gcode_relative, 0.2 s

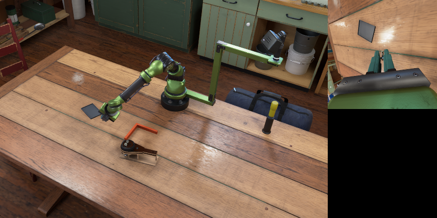R 406 -209 93, -25 -53 -81, -18 84 -50, 13. Camera 1486 705 1348, -67 -35 -65, -49 87 3

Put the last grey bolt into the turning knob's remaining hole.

G91 G1 X12.5 Y30.0 Z7.5 A3.0 B-7.4 C-10.0 S0.4
